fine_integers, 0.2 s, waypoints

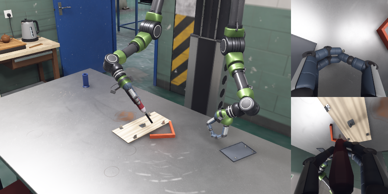R 518 -35 178, -30 45 -84, -55 -80 -23, 19, tips 0 -18 144, 12 19 146, -12 18 146. L 351 316 46, 34 -24 -91, -4 -97 24, 0, tips 0 5 128, 12 -4 130, -12 -3 130. Base. Camera 1408 800 836, -67 -59 -46, -67 75 2
51835,-3515,17759,-26089,7231,6069,1889,0,-1783,14442,1151,1877,14601,-1152,1755,14552,35126,31595,4591,28532,8,5118,0,0,477,12766,1151,-364,12992,-1151,-302,12993,0,0,0

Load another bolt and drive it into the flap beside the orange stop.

48988,3167,18242,-25177,7337,6832,386,0,29,13731,1151,130,13887,-1151,227,13996,35954,29173,4966,27898,121,6081,0,0,279,12634,1152,-68,12799,-1151,-107,12856,-7,-19,-2
